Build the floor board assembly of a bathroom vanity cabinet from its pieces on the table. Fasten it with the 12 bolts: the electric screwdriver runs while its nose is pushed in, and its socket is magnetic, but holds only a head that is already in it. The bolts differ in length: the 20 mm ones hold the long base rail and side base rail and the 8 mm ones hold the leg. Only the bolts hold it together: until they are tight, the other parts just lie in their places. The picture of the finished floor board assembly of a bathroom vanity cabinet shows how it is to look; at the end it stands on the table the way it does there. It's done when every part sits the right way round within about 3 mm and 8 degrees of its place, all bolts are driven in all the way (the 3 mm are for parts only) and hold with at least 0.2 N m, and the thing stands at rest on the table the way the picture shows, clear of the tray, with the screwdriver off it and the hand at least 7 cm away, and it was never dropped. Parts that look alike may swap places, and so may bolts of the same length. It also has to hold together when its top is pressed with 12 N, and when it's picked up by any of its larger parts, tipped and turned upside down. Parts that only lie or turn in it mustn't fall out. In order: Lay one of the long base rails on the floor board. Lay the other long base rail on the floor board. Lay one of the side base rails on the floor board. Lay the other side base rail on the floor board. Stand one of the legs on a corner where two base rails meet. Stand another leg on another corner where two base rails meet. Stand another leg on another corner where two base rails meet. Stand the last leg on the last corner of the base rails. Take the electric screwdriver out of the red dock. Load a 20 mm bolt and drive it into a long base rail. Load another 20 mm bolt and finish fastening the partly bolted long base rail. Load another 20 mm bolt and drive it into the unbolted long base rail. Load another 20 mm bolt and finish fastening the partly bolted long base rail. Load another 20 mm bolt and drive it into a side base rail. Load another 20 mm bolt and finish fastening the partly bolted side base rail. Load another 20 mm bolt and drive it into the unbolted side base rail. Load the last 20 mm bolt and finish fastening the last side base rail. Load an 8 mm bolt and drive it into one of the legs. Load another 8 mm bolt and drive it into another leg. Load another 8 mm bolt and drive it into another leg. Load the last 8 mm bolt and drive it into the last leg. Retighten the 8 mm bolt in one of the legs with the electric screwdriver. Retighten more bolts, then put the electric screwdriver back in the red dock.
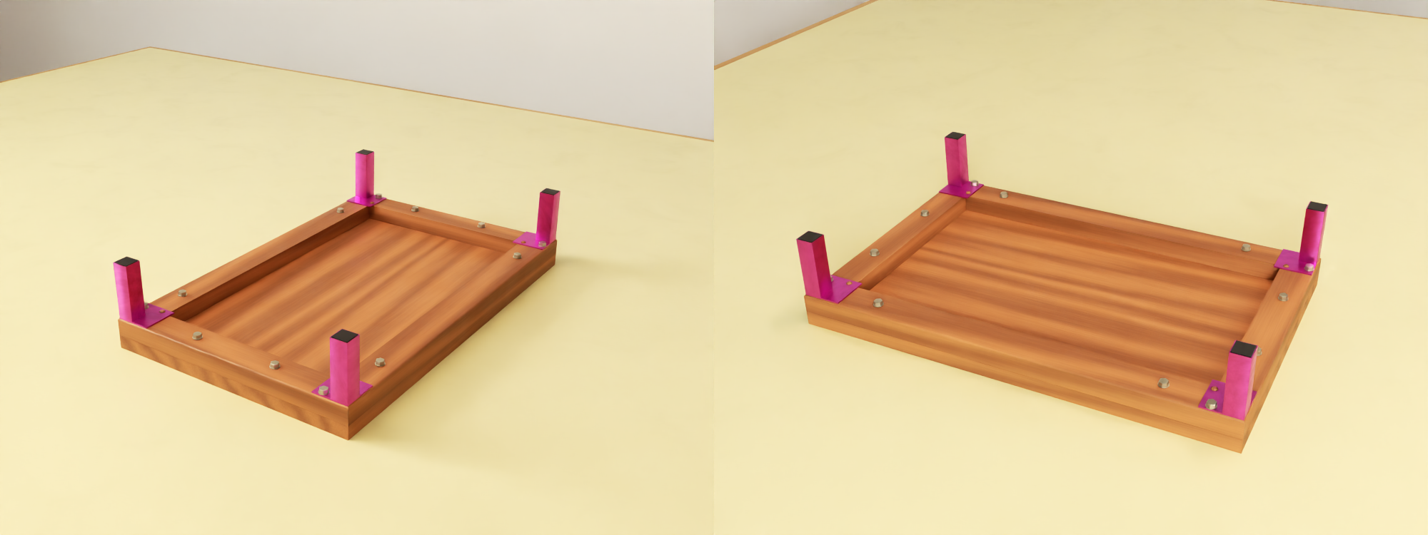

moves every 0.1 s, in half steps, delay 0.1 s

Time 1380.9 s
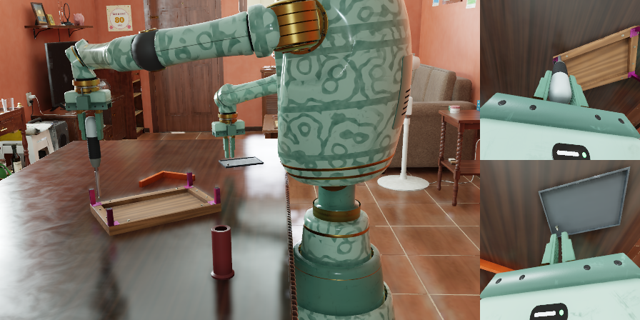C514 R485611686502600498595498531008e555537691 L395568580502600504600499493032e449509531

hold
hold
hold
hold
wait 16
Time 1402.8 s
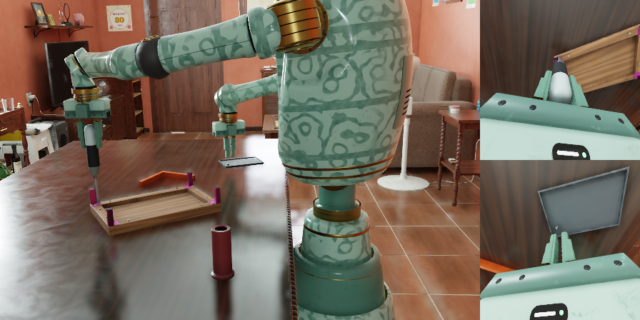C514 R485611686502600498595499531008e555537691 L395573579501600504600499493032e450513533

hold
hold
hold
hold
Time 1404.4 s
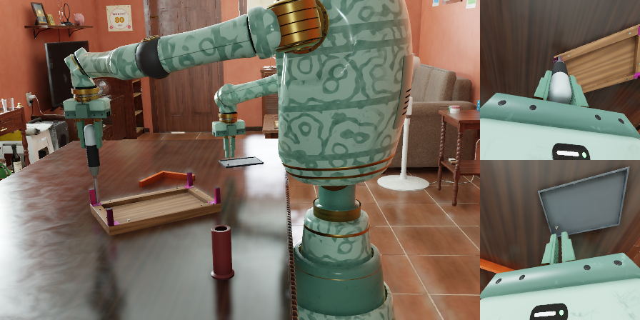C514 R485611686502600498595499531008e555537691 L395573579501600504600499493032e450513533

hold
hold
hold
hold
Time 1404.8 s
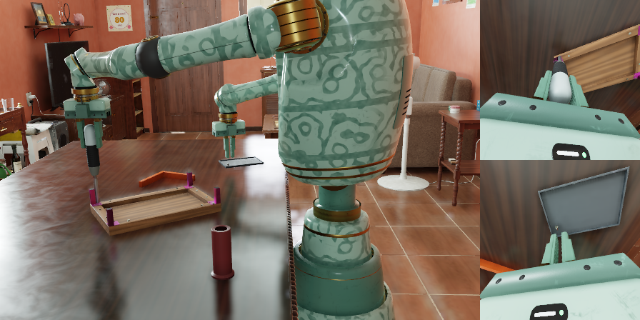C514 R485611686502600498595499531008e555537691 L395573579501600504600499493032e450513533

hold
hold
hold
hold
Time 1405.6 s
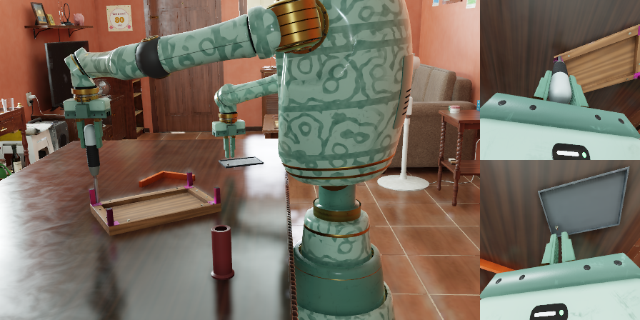C514 R485611686502600498595499531008e555537691 L395573579501600504600499493032e450513533

hold
hold
hold
hold
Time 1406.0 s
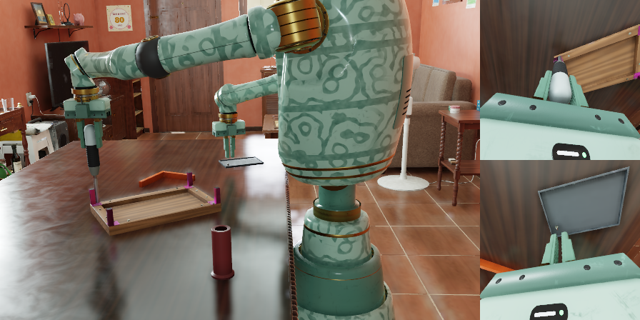C514 R485611686502600498595499531008e555537691 L395573579501600504600499493032e450513533

hold
hold
hold
hold
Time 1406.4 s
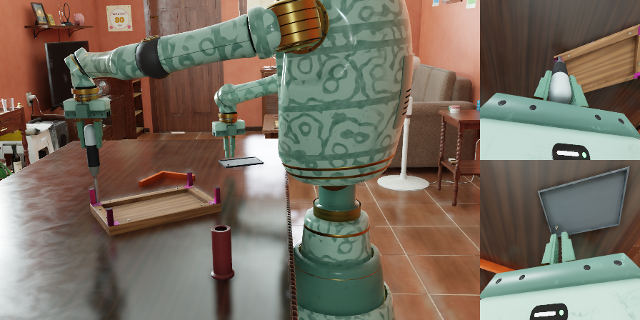C514 R485611686502600498595499531008e555537691 L395573579501600504600499493032e450513533

hold
hold
hold
hold
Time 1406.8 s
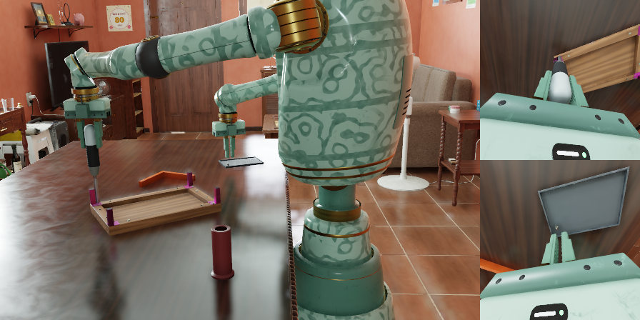C514 R485611686502600498595499531008e555537691 L395573579501600504600499493032e450513533

hold
hold
hold
hold
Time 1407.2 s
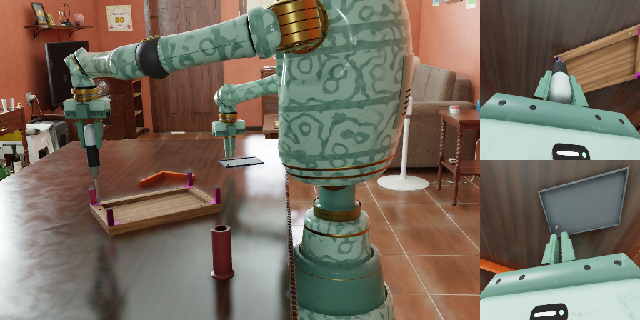C514 R485611686502600498595499531008e555537691 L395573579501600504600499493032e450513533

hold
hold
hold
hold
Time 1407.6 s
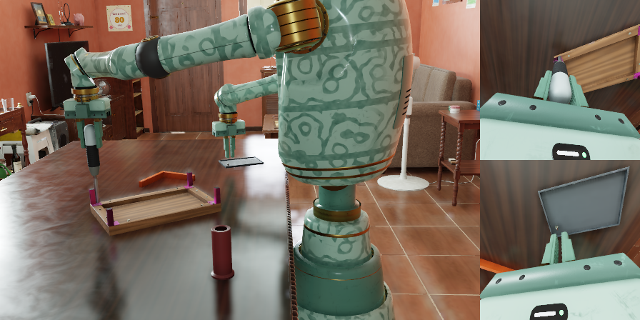C514 R485611686502600498595499531008e555537691 L395573579501600504600499493032e450513533

R497500500500504500500
R497502500500516500500
R499502501500530500500
R499504501500544500500
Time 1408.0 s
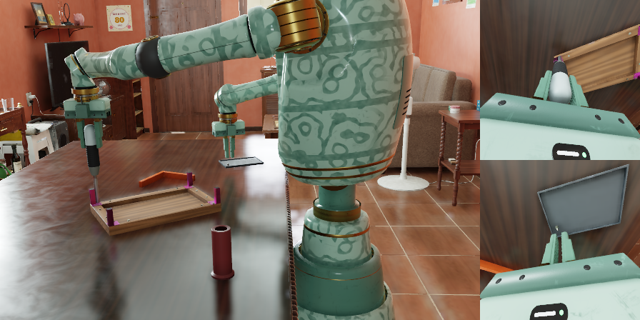C514 R485611686502600498597499526008e555537691 L395573579501600504600499493032e450513533

R497506503500556500505
R497506503500560500500
R497506503500562500500
R497506503500562500500
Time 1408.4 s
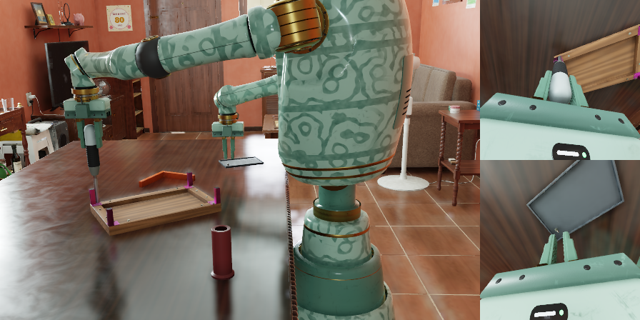C514 R484612687501600497599498487013e555538691 L395573579501600504600499493032e450513533

R499506501500560500500
R497506500500560500500
R496506501500562500500
R496506501500560500500
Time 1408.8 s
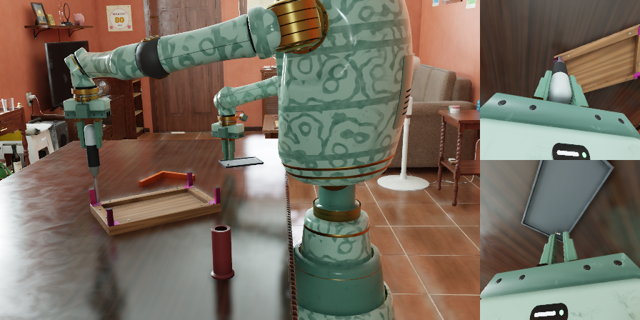C514 R484614687500600497583498444013e554539690 L395573579501600504600499493032e450513533

R497506503500560500504
R497506503500560500500
R499508501500552500500
R499512501500534500497
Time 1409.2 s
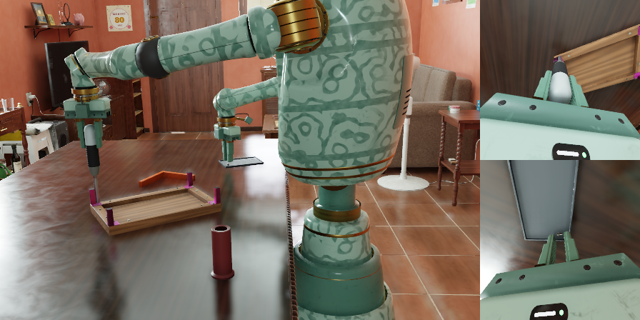C514 R484615688500600497549498413017e553540689 L395573579501600504600499493032e450513533

R499514501501520499500
R500512500
R500510500
R500508500
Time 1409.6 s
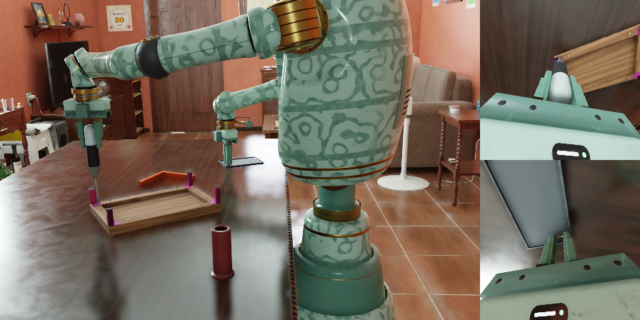C514 R484618688500600498532498405014e553541688 L394573579501600504600499493032e450513533

R499504499
hold
R500500500500500500495
hold
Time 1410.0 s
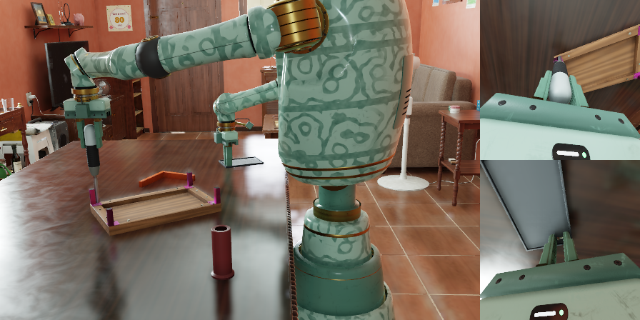C514 R484619688500600498533498406014e552541688 L395573579501600504600499493032e450513533

R499500501500500500497
hold
hold
hold
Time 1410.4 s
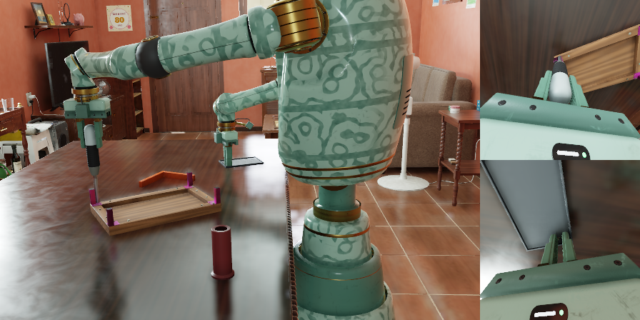C514 R484619688500600498533498406011e552541688 L395573579501600504600499493032e450513533

hold
R500498500
R501498501
R503500503
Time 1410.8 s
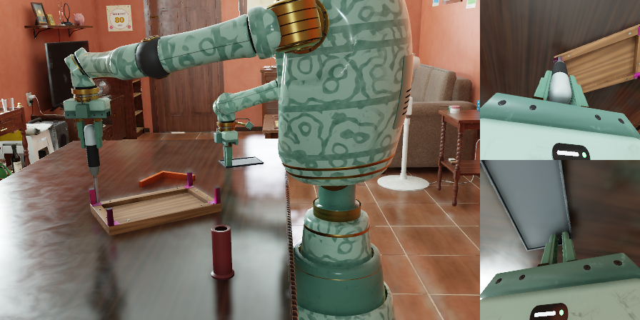C514 R484619688500600498533498406011e553541688 L395573579501600504600499493032e450513533

R503500503
R503500506
R501500504
R500500503
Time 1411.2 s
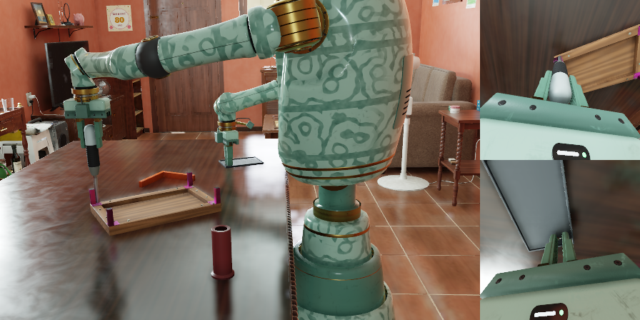C514 R485619689500600498533498406011e553541688 L395573579501600504600499493032e450513533

hold
R500502500
R500502500500500500505
hold
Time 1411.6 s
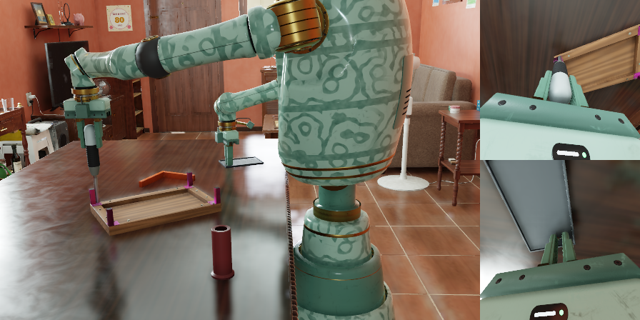C514 R485619690500600498533498406011e553541688 L395573579501600504600499493032e450513533

hold
hold
hold
hold
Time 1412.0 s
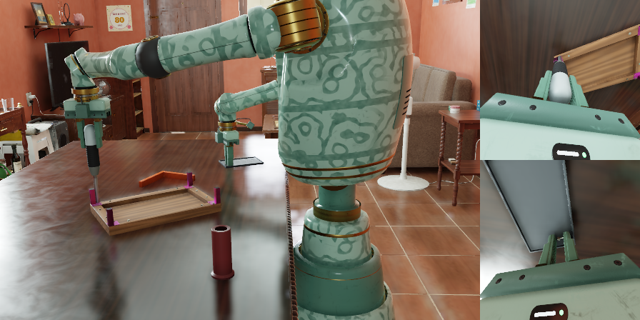C514 R485619690500600498533498406016e553541688 L395573579501600504600499493032e450513533

hold
hold
hold
hold
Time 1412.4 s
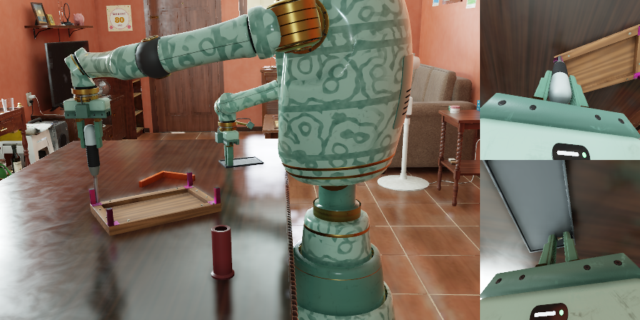C514 R485619690500600498533498406016e553541688 L395573579501600504600499493032e450513533

R500494500
R500490500
R500486500500492500500
R499482499500482500503
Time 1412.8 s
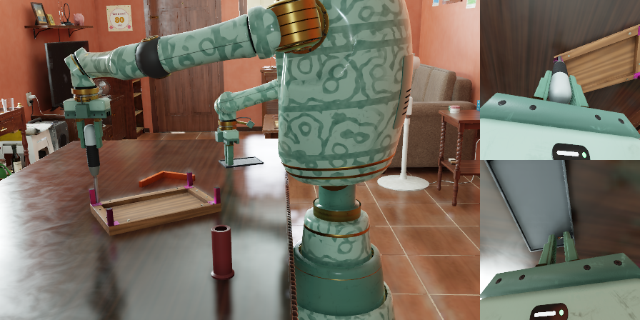C514 R485618690500600498533498406016e554541689 L395573579501600504600499493032e450513533

R499484499500468500500
R500490497500454500494
R502494496499444499500
R499494496499440499497
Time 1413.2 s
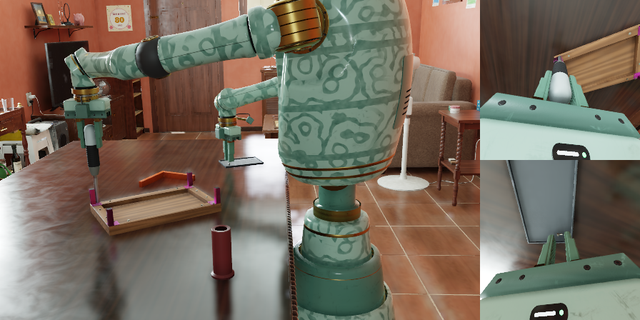C514 R485615689500600498554498416014e554539690 L395573579501600504600499493032e450513533

R499494496500440500500
R500494497500440500500
R500494497500440500500
R499492496500440500500
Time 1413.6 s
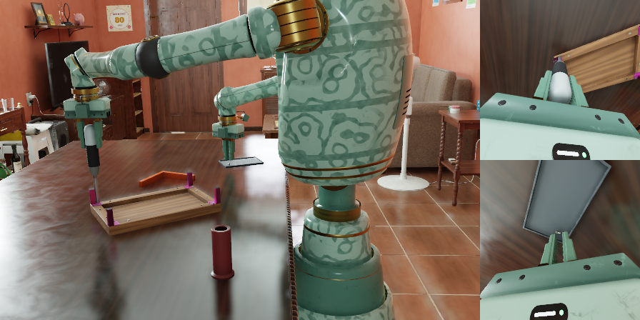C514 R485614689501600497586498448011e554539690 L395573579501600504600499493032e450513533

R502492496500440500500
R502494496500440500503
R502494496500442500500
R500494497500444500495
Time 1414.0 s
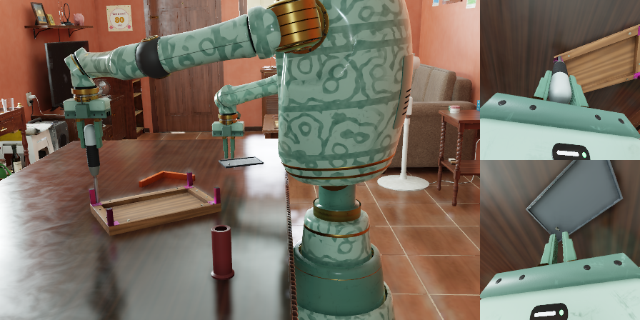C514 R485612687501600497600498492015e555538691 L395573579501600504600499493032e450513533

R501496499500456500500
R499496499500472500500
R499498499500486500500
hold
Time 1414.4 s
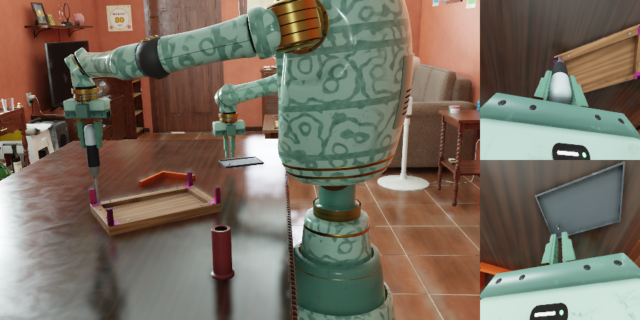C514 R485611687502600498597499525009e555537691 L395573579501600504600499493032e450513533

hold
hold
hold
hold
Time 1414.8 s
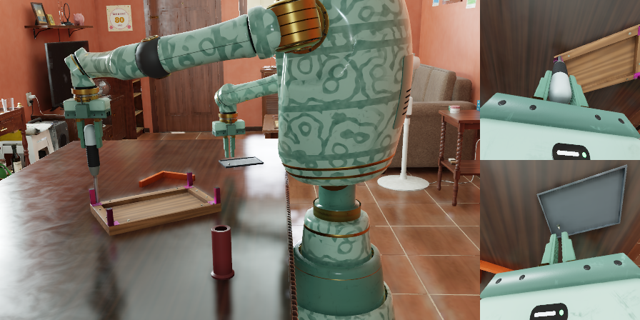C514 R485611687502600498596499527009e555537691 L395573579501600504600499493032e450513533

hold
hold
hold
hold
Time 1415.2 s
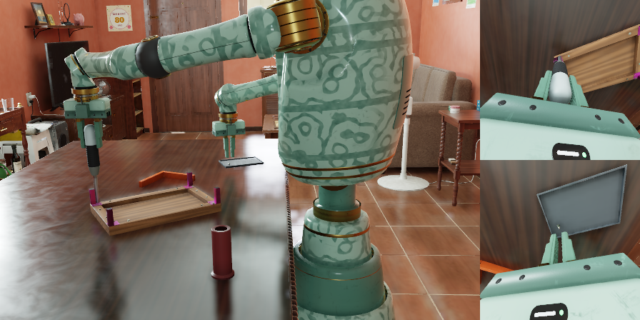C514 R485611687502600498596499526009e555537691 L395573579501600504600499493032e450513533

hold
hold
hold
hold
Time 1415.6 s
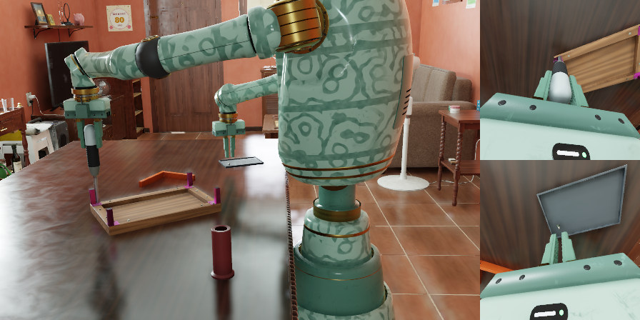C514 R485611687502600498596499526009e555537691 L395573579501600504600499493032e450513533

hold
hold
hold
hold
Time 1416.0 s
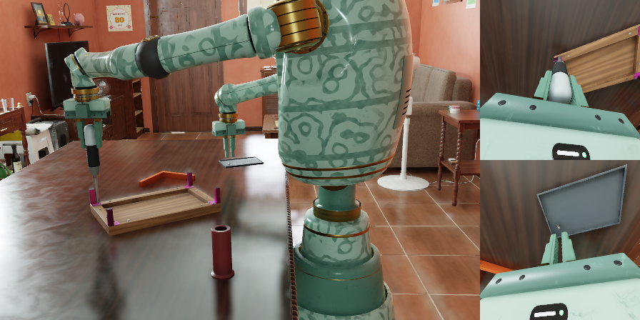C514 R485611687502600498596499526009e555537691 L395573579501600504600499493032e450513533

hold
hold
hold
hold
